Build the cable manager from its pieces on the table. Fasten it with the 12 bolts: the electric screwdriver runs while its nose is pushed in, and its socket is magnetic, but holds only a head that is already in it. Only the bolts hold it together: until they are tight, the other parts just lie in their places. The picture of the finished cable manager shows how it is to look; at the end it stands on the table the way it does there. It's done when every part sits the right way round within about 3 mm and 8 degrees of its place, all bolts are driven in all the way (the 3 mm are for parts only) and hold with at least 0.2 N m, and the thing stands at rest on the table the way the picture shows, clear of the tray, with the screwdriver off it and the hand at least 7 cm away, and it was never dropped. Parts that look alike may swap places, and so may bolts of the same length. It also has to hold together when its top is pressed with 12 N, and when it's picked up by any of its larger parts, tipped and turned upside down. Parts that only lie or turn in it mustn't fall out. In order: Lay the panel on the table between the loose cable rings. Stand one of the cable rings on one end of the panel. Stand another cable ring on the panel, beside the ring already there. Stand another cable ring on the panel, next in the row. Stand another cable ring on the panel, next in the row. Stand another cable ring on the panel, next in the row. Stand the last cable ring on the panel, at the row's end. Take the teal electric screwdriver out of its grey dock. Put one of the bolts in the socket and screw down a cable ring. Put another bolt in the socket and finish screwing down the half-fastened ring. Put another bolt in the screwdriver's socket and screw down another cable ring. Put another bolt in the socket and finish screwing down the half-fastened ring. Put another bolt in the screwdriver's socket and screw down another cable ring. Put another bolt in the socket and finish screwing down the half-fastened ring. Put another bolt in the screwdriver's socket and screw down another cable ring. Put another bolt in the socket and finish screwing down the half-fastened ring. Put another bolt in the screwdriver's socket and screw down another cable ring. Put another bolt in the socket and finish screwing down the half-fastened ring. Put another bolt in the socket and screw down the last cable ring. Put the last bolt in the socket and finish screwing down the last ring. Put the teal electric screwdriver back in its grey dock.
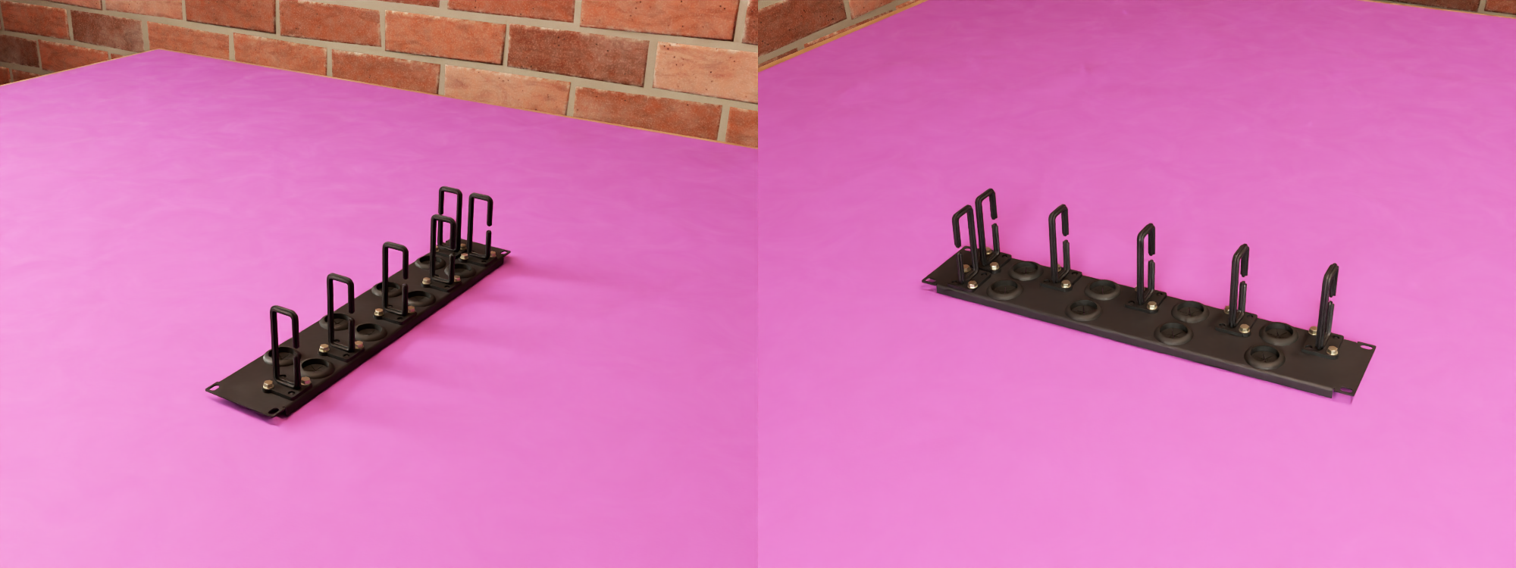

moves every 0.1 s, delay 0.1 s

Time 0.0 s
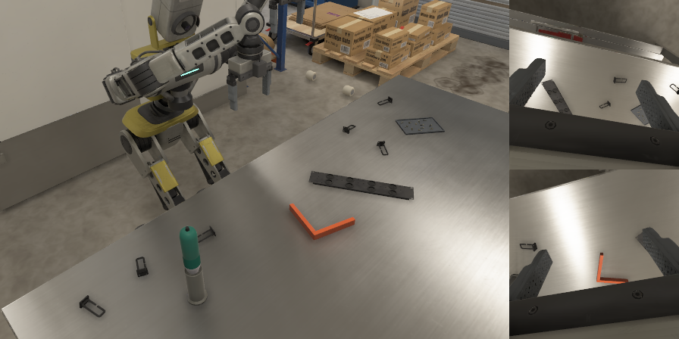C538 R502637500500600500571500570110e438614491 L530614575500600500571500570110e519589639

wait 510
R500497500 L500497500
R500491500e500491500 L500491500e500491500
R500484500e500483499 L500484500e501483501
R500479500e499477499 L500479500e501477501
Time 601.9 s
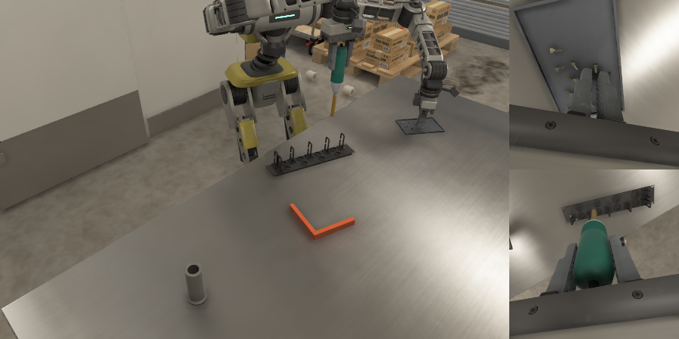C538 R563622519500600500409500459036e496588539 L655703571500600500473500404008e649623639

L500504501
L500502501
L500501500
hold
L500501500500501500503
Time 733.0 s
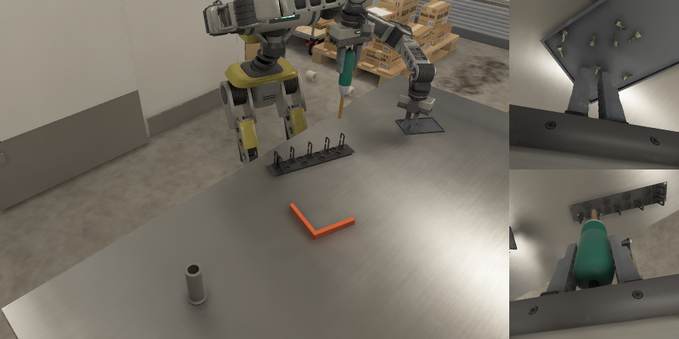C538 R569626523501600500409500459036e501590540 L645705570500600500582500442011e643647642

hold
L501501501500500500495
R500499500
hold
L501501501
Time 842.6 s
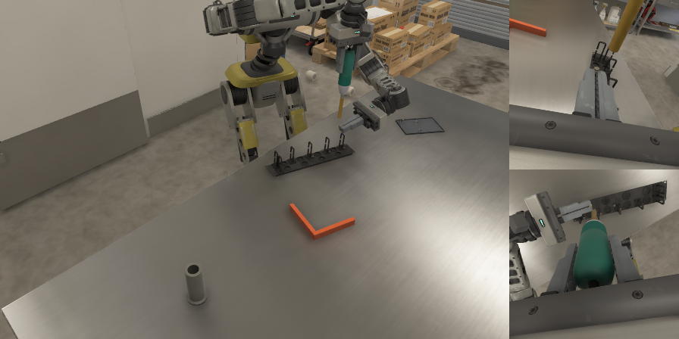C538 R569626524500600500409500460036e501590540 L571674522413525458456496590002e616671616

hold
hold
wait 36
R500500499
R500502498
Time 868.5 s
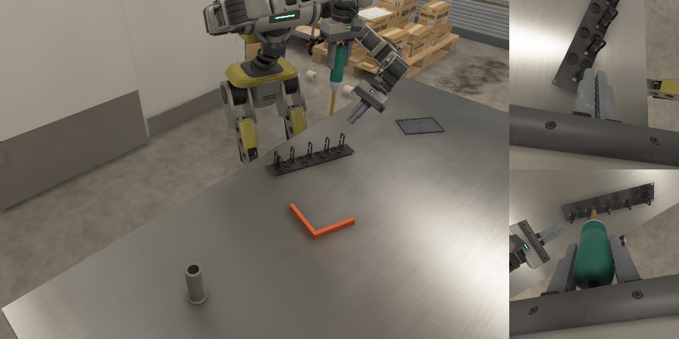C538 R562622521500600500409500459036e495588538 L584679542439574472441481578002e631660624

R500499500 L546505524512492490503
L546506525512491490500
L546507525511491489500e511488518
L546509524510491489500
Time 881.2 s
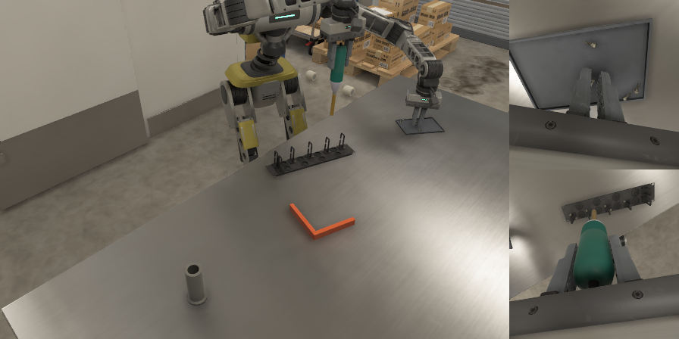C538 R562622521500600500409500459036e495588538 L653704576499600500403499523010e644645648

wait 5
L500500499
L499500498
L499500496
L499499494
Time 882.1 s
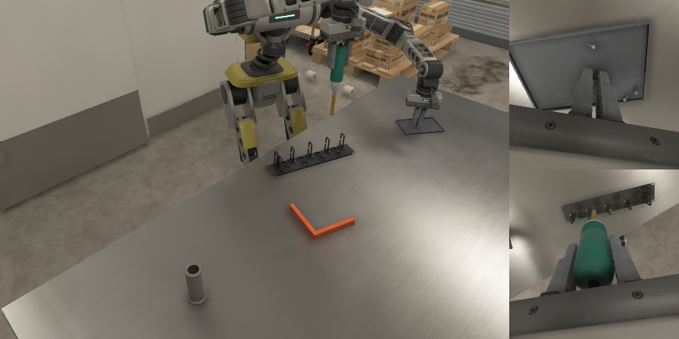C538 R562622521500600500409500459036e495588538 L653704576499600500403499523006e644645647

L498500493
L498500493
L498500494
L498500496
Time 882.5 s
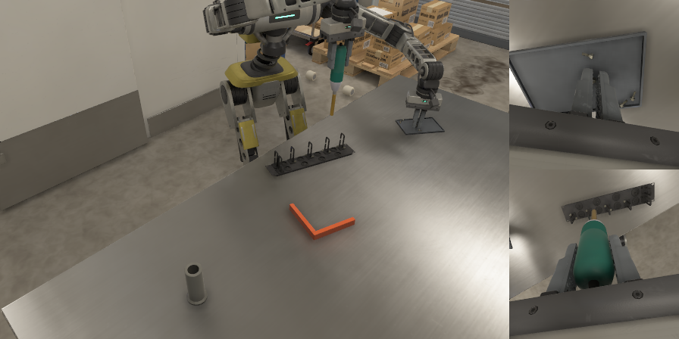C538 R562622521500600500409500459036e495588538 L653704573499600500403499523006e643646644

L499500498
L500500500500500500514
L500500500500500500503
hold
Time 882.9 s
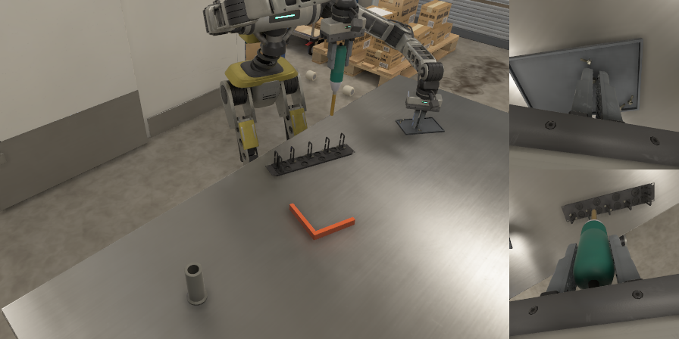C538 R562622521500600500409500459036e495588538 L652704572499600500403499523008e643647643

L501500502
L502500504
L502500507
L501501509
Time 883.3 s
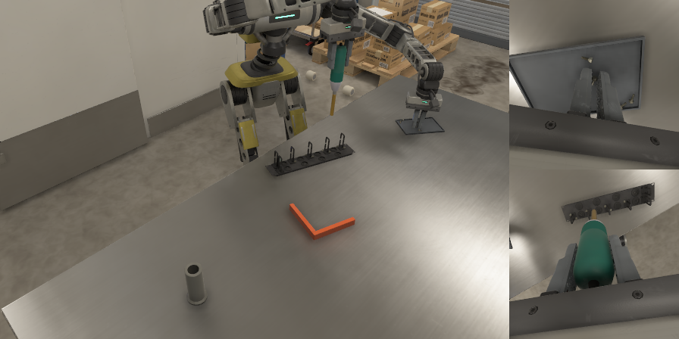C538 R562622521500600500409500459036e495588538 L652704573499600500403499523008e643646644

L501500508
L502500506
L501500503
hold
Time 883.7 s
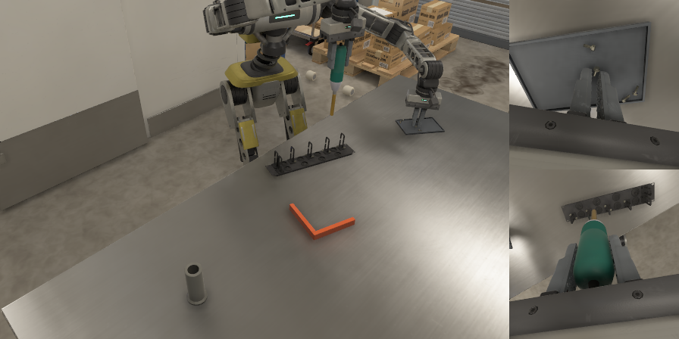C538 R562622521500600500409500459036e495588538 L653705575499600500403500523008e644645647

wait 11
L500501500500500500503
L500501500500500500503
hold
L500501500500500500497
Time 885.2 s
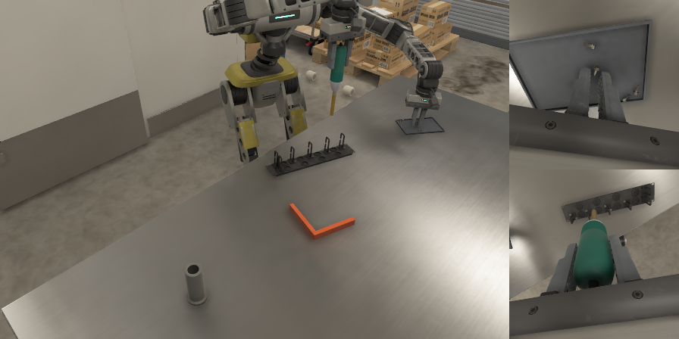C538 R562622521500600500409500459036e495588538 L653705576499600500403499523011e644645647

L500501500500500500495
hold
L500501500500500500495
hold
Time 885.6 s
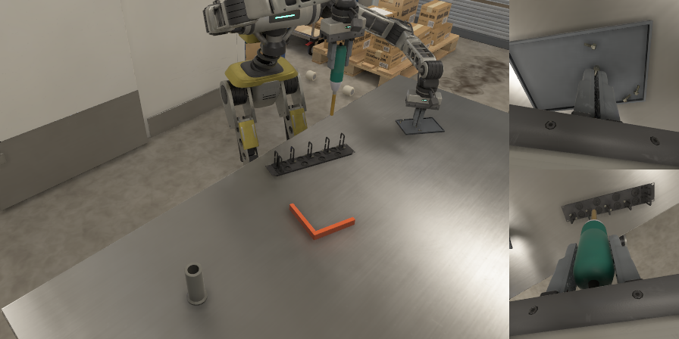C538 R562622521500600500409500459036e495588538 L653705576499600500403499523003e644645647

hold
hold
hold
hold
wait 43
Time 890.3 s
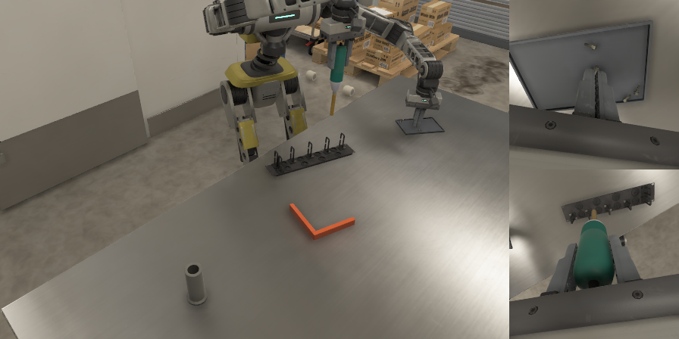C538 R562622521500600500409500459036e495588538 L653705576500600500403500523002e644645647

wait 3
R503501501 L499500500
R515507506 L499496499
R524512509 L498491498
R517508507 L492486494498503503500
R505501502 L482483488496506508500
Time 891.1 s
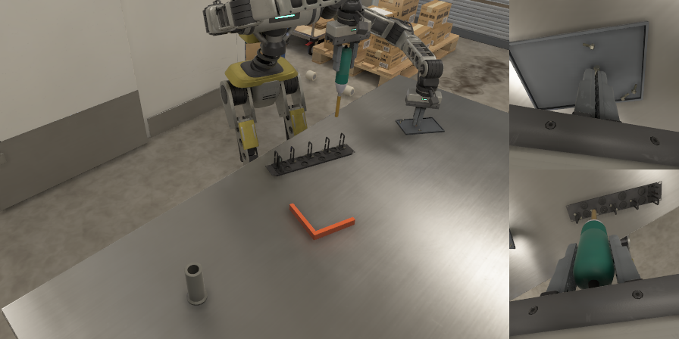C538 R566624522500600500409500459036e500590540 L653704576499600500403499523002e644645647

L470484482493509512500
L461487477491511515500
L455488473489512517500
R500499500 L454487470488513517500
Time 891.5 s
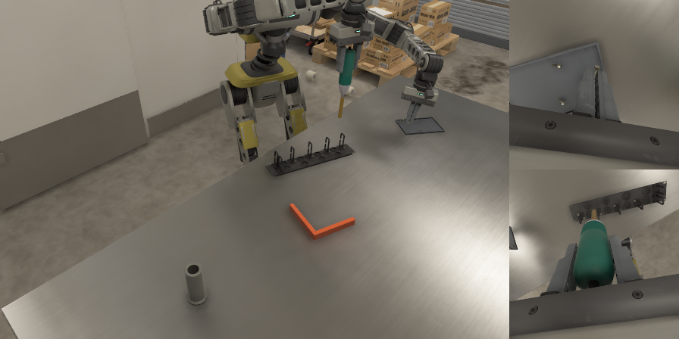C538 R569625523500600500409500460036e502590540 L641696568483598492408487536002e644646645

L455488470487512516500
L457489470486512515500
L457489471485512515500e488518485
L457488471485511515500
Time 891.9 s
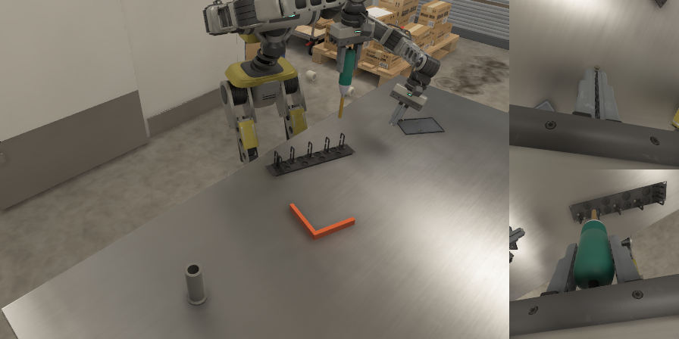C538 R569625523500600500409500459036e502590540 L621691555457588479422475557002e640651638

L457487471484510515500
L457486471483509514500
L457486472482509514500
L457484472482508514500
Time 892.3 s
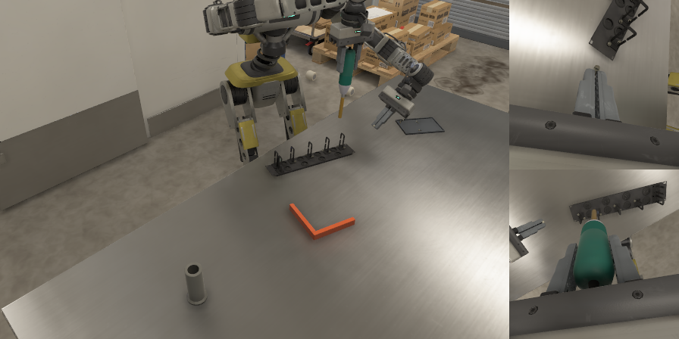C538 R569625523500600500409500459036e502590540 L602686542435569469438475574002e634659630

L457482472482507513500
L457482473481506513500
L458485474481505512500
L462487477482504511500
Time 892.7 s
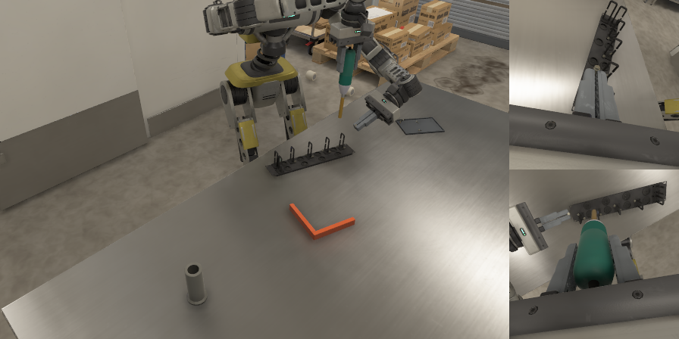C538 R569625523500600500409500459036e502590540 L583678530419545461451486586002e625666622

L472490484486503509500
L482493490491502506500
L492496495
L498499499499500501500
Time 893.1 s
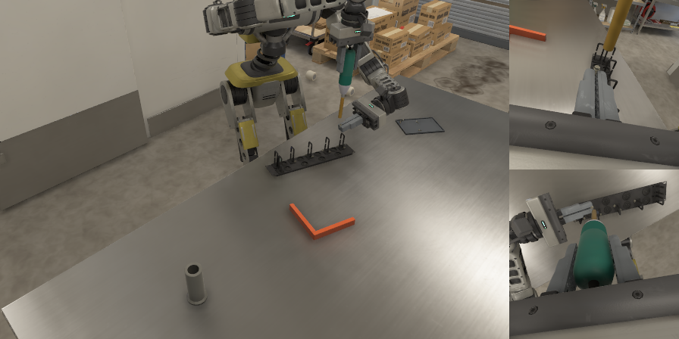C538 R569625523500600500409500459036e502590540 L570674522413525458457499590002e616671617

hold
hold
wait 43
R500499500
R501501500
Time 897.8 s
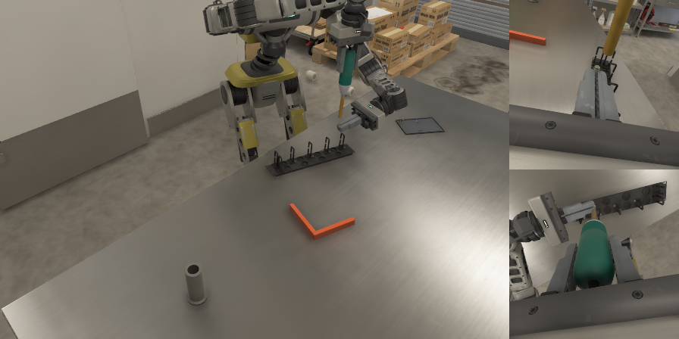C538 R569625523500600500409500459036e502590540 L570673522412524458457500590002e615671616

R501503499
R501505497
R501506497
R501506498
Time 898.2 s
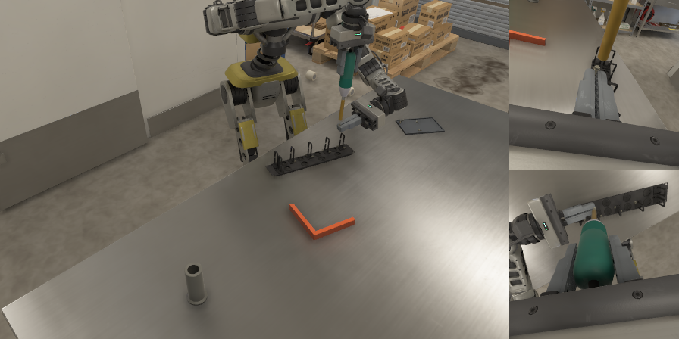C538 R570627523500600500409500459036e502591540 L570673522412524458457500590002e615671616

R500505499
R500504500 L500499500
R500502500
R500501501
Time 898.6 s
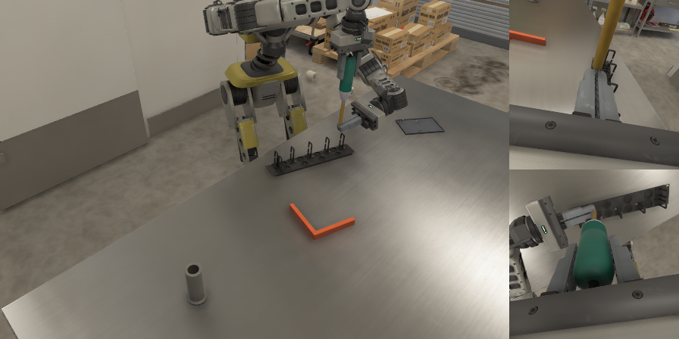C538 R570630522500600500409500459036e502592539 L570673522412524458457500590002e615671616

R500502501
R500505501
R500506501
R500506500
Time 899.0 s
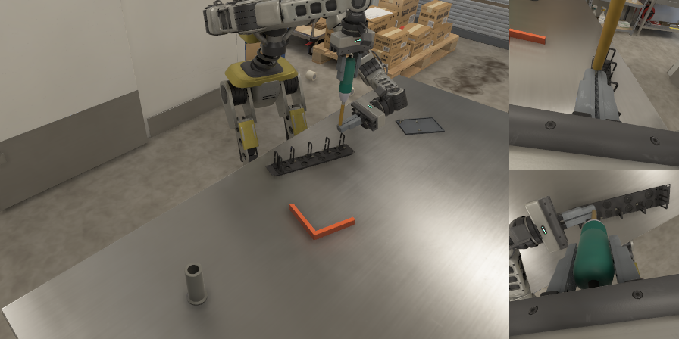C538 R570631522500600500409500459036e502593539 L570674522412524458457499590002e615671616

R500505500 L500496500499500501500
R500505500 L500495500498500503500
R499504500 L499495500496500507500
L498496499494500511500
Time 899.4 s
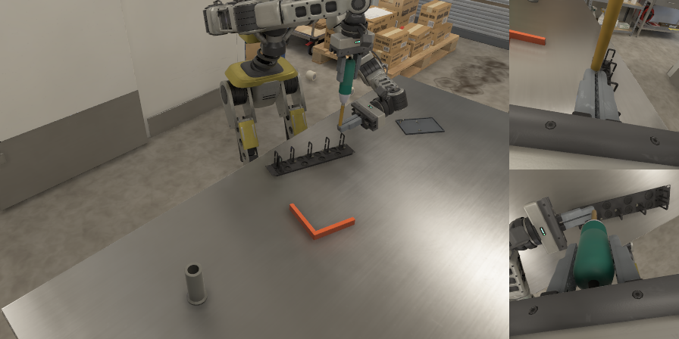C538 R570632522500600499409500459036e501593539 L570674522412522458457500590002e615671617

L498498499494500513500
L498497499494500513500
L499497500494499511500
L499498500
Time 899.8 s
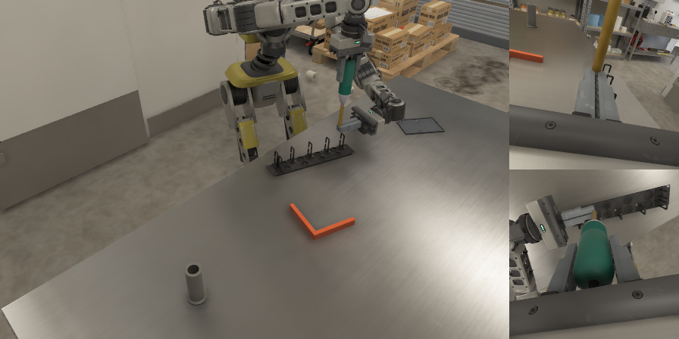C538 R570632522500600499409500459036e501593539 L569673522410502457457500590002e610675617

L499498500499500503500
R500501500
R500500500 L500498500
R500499500
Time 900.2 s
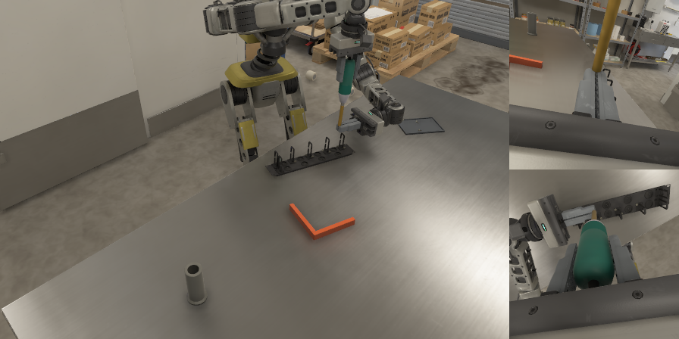C538 R570632522500600500409500459036e501593539 L569673522410498457457500590002e608676617

hold
R499500500
hold
hold
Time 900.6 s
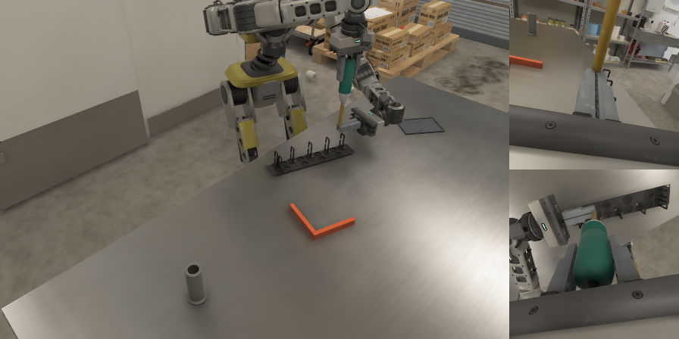C538 R570631522501600500409500459036e501593539 L569673522410498457457500590001e608676617

R500501500
hold
hold
hold
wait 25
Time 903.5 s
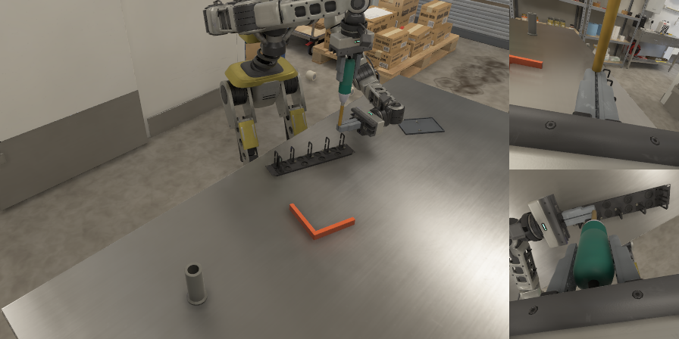C538 R570632522501600500409500459036e501593539 L569673522410498457457500590001e608676617

hold
hold
L500499500500500500515
L500499500500500500514
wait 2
L500502501500500500507
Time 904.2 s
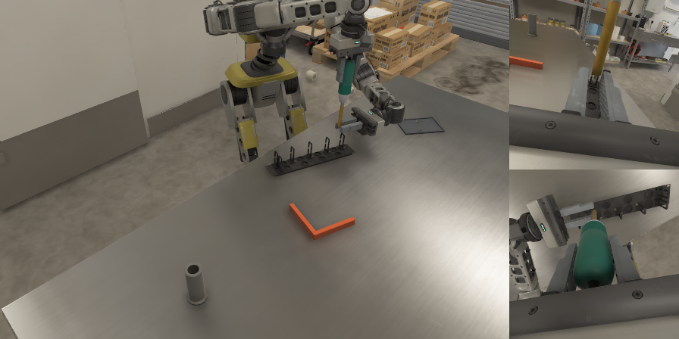C538 R570632522500600500409500459036e501593539 L569672521410498457457500590015e608676617

R500496500
R500492501
R496485501 L503500502
R490480501 L506500503500500499497
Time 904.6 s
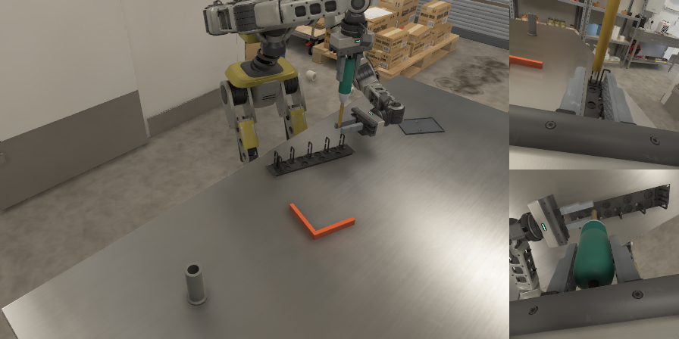C538 R570631522500600500409500459036e501593539 L569673522410498457457500590022e608676617

R479482499 L505502505501500497500
R467490499 L500504507503501494490
R459502498e456500488 L487507508506501489500
R456512498 L473508507508501483496e507499504
